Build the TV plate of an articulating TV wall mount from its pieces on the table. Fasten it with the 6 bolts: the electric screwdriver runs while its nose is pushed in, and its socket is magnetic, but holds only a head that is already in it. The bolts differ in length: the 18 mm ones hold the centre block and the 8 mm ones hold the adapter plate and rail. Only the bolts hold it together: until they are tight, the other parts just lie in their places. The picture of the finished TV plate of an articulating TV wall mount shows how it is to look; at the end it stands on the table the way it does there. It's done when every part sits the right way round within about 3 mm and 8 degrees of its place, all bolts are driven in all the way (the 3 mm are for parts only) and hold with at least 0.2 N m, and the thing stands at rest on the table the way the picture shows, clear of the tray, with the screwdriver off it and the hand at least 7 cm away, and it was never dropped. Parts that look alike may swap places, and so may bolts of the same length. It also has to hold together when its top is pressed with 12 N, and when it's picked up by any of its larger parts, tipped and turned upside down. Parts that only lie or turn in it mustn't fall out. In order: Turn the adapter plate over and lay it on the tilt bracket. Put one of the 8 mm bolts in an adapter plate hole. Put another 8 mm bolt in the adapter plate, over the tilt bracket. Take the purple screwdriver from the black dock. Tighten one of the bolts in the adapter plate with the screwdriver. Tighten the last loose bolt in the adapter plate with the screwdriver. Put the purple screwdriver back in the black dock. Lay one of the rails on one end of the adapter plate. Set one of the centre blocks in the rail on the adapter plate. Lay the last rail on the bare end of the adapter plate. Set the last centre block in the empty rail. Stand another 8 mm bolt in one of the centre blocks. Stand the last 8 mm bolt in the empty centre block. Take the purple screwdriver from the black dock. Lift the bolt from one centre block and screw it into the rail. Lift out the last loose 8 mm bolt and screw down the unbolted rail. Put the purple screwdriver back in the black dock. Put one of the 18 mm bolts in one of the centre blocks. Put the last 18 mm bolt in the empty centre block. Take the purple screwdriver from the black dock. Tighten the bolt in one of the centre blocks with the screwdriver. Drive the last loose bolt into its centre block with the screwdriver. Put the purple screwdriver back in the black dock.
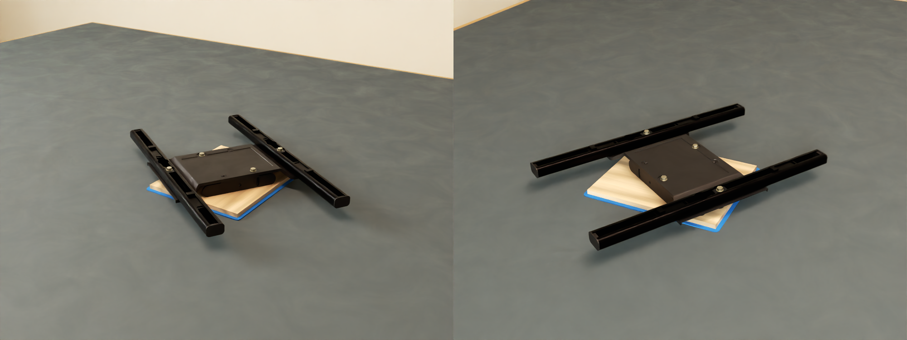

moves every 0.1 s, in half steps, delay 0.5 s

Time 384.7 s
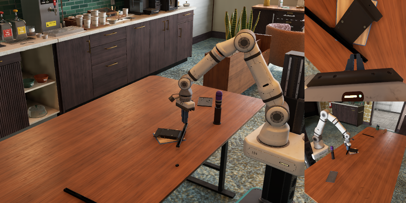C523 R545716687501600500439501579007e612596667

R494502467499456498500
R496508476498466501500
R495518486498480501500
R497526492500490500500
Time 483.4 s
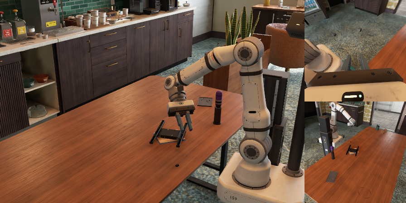C523 R537669575520559421403500476026e592586578

B440502490
R502500499 B442503490
B445503491
R502500496 B448503493
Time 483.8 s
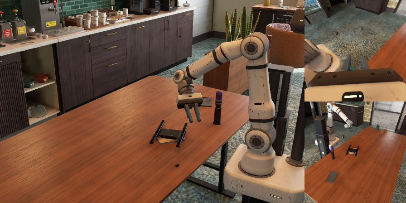C523 R549669596520559421403500476026e604586599

R502500492 B452504496
R503500493500498500500 B456504498
R503500493 B462504501
R502500492500496500500 B467504504
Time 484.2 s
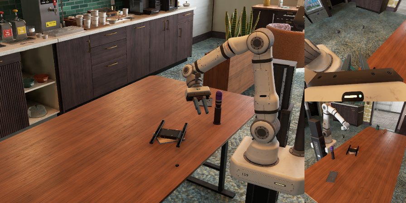C523 R562669620519558421403500477026e618586625

R501500487 B473504507
R500500490 B480504509
R502500492500498500500 B487504509
B493504509
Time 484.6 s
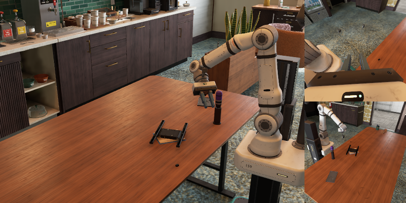C523 R570669635518558421402500478026e625586637

R500500500 B498504502
R497500509500504500500 B500504487
R494500523500510500500 B500504466
R495498542500516500500 B500504442
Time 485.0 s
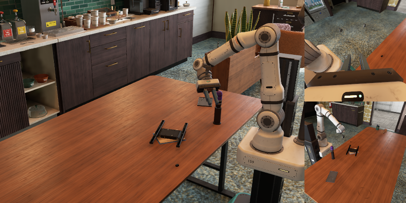C523 R575669643519558421403500477026e631585647

R498498553500518500500 B501504422
R498500553500518500500 B501504408
R504502544500516500500 B501505403
R508500529500512500500 B501505403
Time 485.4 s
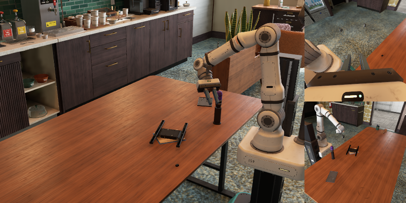C523 R575669646516558420402500481026e632586649

B502506413
R499500488500498500500 B501508430
R500498468501490502500 B500508449
R489502456502484499500
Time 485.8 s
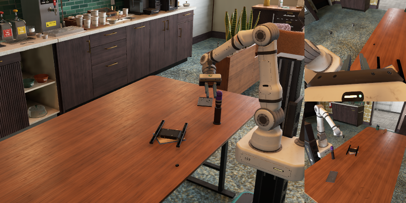C523 R577668670492558419400500509026e632586656

R490502454500484500500
R493500459500486500500
R493500469500488500500
R495498479500492500500
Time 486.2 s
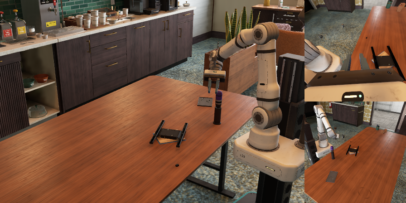C523 R580668680481558421403500524026e632586659

R498500487500496500500
R500500493500498500500
R499500496
hold
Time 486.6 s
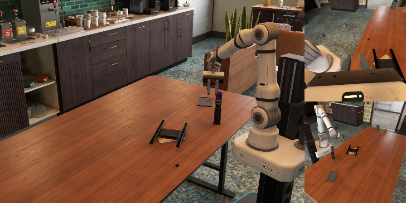C523 R578669674487559420401500517026e632585657

hold
B500500500
hold
hold
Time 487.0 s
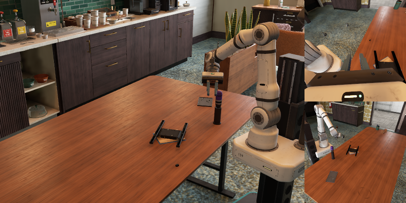C523 R577669672489559420401500514026e632585656

hold
hold
hold
hold
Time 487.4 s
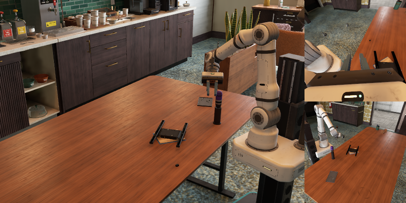C523 R576669671489559420401500514026e631585656

hold
hold
hold
hold
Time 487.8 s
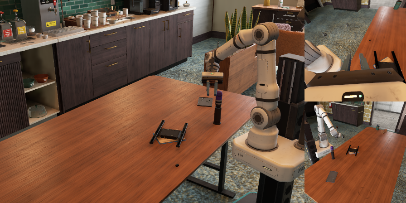C523 R577669672489559420401500514026e632585656

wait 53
R499500498
R494504492503500501500
R487508482506500498500
R477518463512500499500
R464530445518498497500
R453538428523498498500
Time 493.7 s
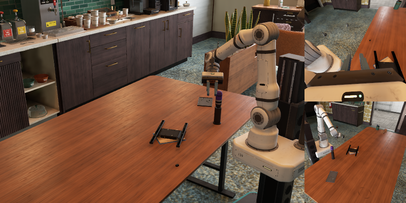C523 R577669672489559420401500514026e632585656

R445540421527498496500
R445542417528500498500
R444542415528500498500
R445544414526500499500
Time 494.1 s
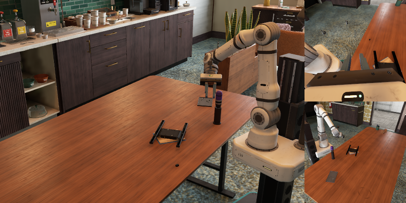C523 R573672665490564424401500513026e633585653

R445548414526500499500
R447554417526500499500
R450560420526498499500
R451564422523498498500
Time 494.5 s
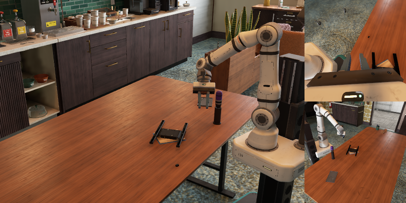C523 R563680651493576436401501512026e634584649

R451566422523500498500
R451568422523500498500
R451570422524500500500
R448570424524500500500
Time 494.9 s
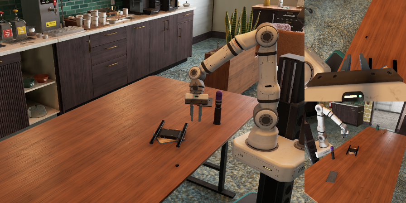C523 R552690634495587451401501511026e630585647

R447566427523498498500
R453560435520498498500
R462554446517500500500
R475544461513500501500
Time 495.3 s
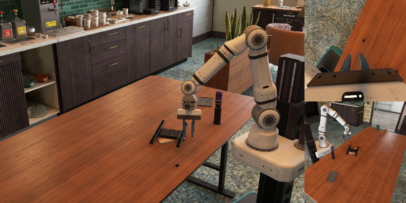C523 R542704618498594466401501510026e616587644

R485536474
R492526488503500501500
R497516495
R500508500
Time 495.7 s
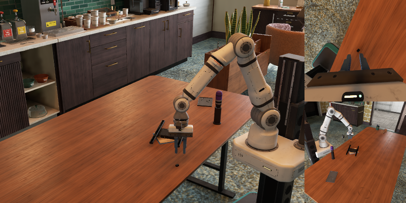C523 R532717605500598481400501509026e599594634

hold
hold
hold
hold
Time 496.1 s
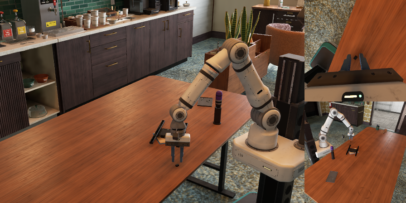C523 R529724600499599486400500509026e591599628

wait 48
R500498500
R500494500
R500490500
R503488498497496499500
R505490494493492500500
R510494490487488502500
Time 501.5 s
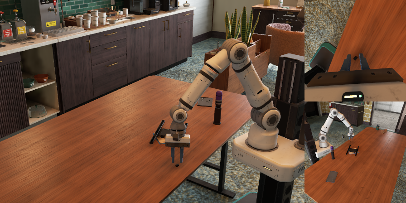C523 R529724600499599486400500509026e591599628

R514500488481482501500
R519502485477478499500
R520504484474476498500
R520502479473474497500
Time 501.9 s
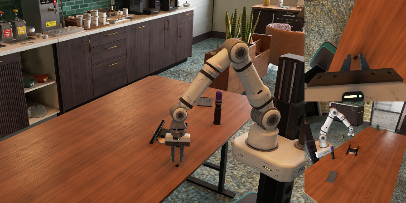C523 R529723600499599486400501508026e592598629

R521504478471472496500
R523504477468468493500
R526504477467466491500
R527504476465466488500
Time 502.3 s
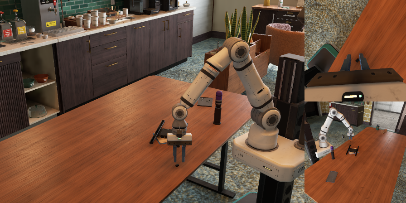C523 R532722597501597474400500497026e592598630

R529504475465466485500
R529504475467464484500
R526504475469464483500
R523504477470468482500
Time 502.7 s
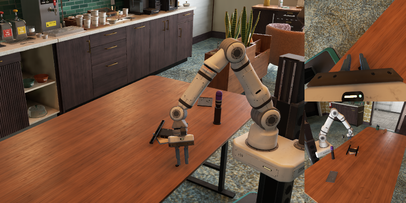C523 R536723593511589456403500477026e589600632

R520504479476474483500
R514508485485482489500
R509514492491488494500
R505518497495494496500
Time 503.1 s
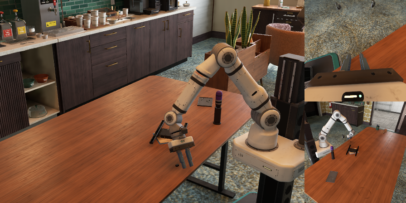C523 R541724588531575442411500454026e579606633

R502518499
R499510498
hold
hold
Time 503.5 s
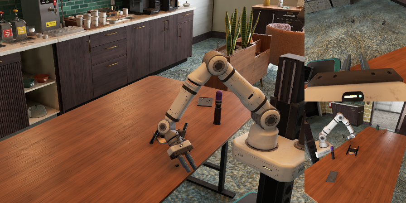C523 R545725583549561438421500438026e570614631

hold
hold
hold
hold
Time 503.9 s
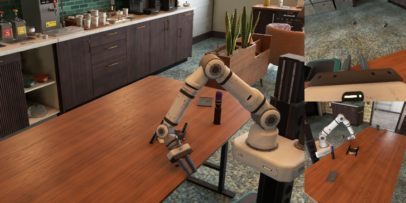C523 R546728583552558438423500436026e567617630

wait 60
R500492500
R500482500
R499476503504502499500
R499474503508506502500
R495480503518512502500
R493490507527518501500
R490498510538524498500
R489498512542526498500
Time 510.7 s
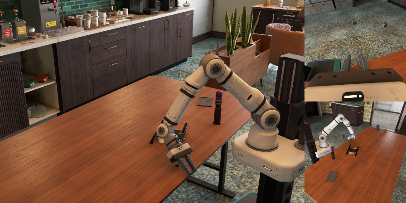C523 R546727583552559438423500436026e568616630

R489496512544526494500
R490496514543524492500
R490496514544522489500
R490496514542520488500
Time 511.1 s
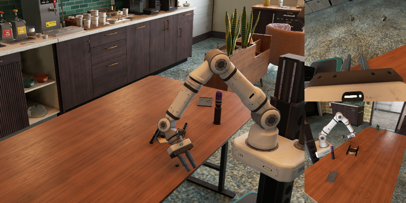C523 R545723584546568442417509445026e575610630

R489496515542520483500
R489498512541518482500
R489496512538516478500
R489496512536514478500
